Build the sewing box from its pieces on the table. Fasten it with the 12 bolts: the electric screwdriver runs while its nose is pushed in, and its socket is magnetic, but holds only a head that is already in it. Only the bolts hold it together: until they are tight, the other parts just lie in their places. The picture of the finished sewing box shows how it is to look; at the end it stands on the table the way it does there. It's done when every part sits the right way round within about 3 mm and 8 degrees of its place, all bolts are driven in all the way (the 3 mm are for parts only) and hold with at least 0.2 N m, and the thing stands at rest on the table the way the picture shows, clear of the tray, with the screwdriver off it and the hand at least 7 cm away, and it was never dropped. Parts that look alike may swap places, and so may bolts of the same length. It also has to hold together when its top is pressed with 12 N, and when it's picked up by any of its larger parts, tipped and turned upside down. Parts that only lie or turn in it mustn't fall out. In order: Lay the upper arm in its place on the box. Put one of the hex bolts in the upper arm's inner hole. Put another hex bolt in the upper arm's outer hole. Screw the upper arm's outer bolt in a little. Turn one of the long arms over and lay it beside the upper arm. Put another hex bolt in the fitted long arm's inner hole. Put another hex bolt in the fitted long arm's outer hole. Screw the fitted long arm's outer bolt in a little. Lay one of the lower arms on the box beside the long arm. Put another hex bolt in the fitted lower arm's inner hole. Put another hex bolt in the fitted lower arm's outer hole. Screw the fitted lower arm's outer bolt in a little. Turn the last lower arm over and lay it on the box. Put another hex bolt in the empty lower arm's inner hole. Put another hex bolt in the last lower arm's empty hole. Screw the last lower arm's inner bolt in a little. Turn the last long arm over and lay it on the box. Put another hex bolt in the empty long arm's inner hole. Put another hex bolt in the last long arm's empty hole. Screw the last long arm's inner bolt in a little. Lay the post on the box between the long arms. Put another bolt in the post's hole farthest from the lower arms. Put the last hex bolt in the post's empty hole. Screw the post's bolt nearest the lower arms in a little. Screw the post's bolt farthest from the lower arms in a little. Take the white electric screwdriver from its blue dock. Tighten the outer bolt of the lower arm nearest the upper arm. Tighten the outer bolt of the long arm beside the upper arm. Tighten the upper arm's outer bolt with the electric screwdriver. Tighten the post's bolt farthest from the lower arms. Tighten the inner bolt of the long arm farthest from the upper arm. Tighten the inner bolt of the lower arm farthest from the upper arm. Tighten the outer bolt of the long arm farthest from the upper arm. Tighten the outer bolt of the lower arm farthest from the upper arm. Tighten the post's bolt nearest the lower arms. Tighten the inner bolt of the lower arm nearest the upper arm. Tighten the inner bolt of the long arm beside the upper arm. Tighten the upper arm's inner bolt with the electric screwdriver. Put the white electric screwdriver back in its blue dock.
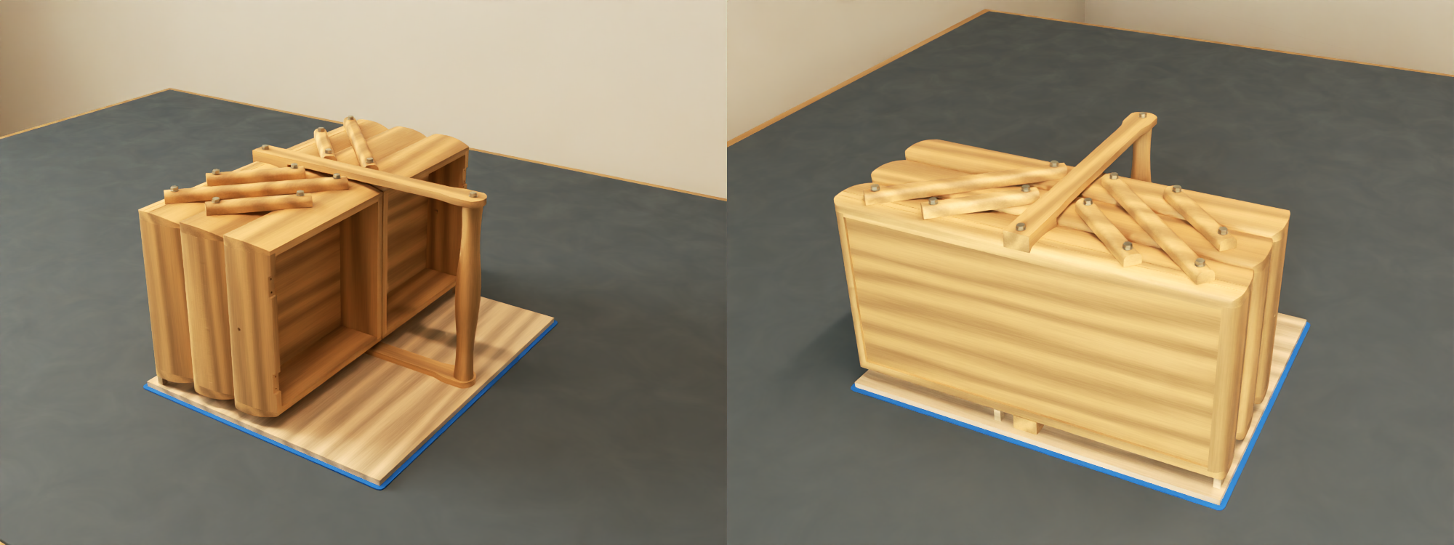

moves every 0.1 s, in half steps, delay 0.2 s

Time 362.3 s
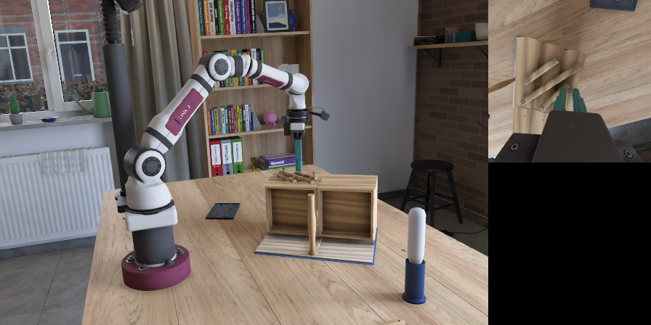C514 R540586567500600500516500599012

R500500500500526500500
R500500500500566500500
R500500500500594500500
R502500499500604500500
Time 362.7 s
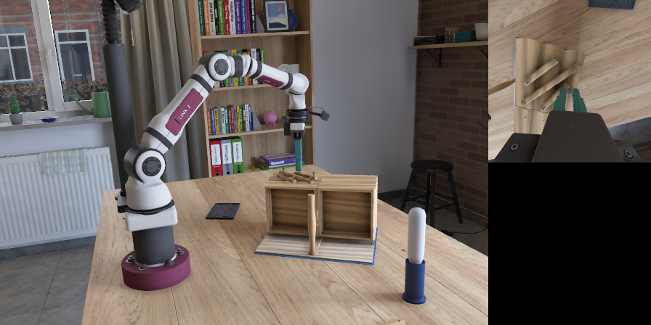C514 R540586567500600500523500597012

R502500499500604500500
R501500502500604500500
R501500502500604500500
R500500500500604500500
